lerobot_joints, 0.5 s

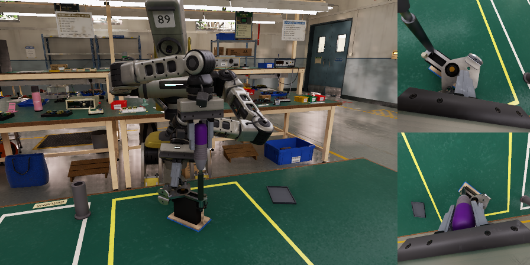R joints 100 -10 -88 41 -84 97 41, 529 58 1014, 0 0 -100, 18 -98 0, 36. L joints 57 19 -75 112 -152 88 65, 453 -13 865, 57 -17 -80, -28 -96 0, 0. Torso joints 376. Base. Camera 1174 -16 1234, -95 10 -28, 11 99 -1
{"right_j1.pos": 100.0, "right_j2.pos": -9.7, "right_j3.pos": -87.9, "right_j4.pos": 41.1, "right_j5.pos": -83.8, "right_j6.pos": 97.4, "right_j7.pos": 41.2, "right_grip.pos": 32, "left_j1.pos": 56.6, "left_j2.pos": 19.1, "left_j3.pos": -74.9, "left_j4.pos": 111.6, "left_j5.pos": -152.1, "left_j6.pos": 88.5, "left_j7.pos": 65.0, "left_grip.pos": 0, "t1.pos": 375.9, "forward.pos": 0.0, "left.pos": 0.0, "turn_left.pos": 0.0}

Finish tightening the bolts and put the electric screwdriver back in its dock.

{"right_j1.pos": 99.6, "right_j2.pos": -9.9, "right_j3.pos": -88.1, "right_j4.pos": 40.5, "right_j5.pos": -84.0, "right_j6.pos": 97.1, "right_j7.pos": 40.8, "right_grip.pos": 24, "left_j1.pos": 56.3, "left_j2.pos": 19.2, "left_j3.pos": -75.2, "left_j4.pos": 110.7, "left_j5.pos": -151.7, "left_j6.pos": 88.3, "left_j7.pos": 64.8, "left_grip.pos": 0, "t1.pos": 375.3, "forward.pos": 0.0, "left.pos": 0.0, "turn_left.pos": 0.0}
